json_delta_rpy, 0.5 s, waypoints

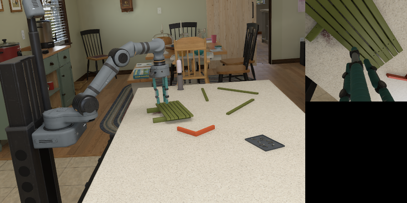R 580 237 98, 3 -5 -100, 96 27 1, 40. Base. Camera 720 -1667 631, -10 96 -27, 99 8 -8

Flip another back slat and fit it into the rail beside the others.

{"arm": {"position": {"x": 0.0, "y": 0.3, "z": -0.3}}, "base": {"forward": 0.0, "left": 79.9, "turn_left": -0.1}}
